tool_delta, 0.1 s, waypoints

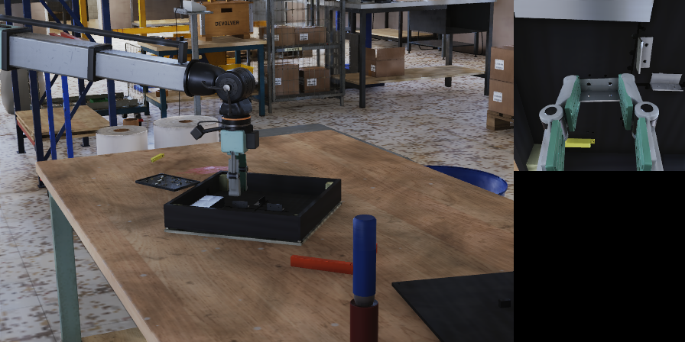R -54 501 1831, 0 100 0, 29 0 96, 35. Base. Camera 583, -1 25 97, 100 2 0

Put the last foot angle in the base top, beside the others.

R484494514501499507490 B500500500
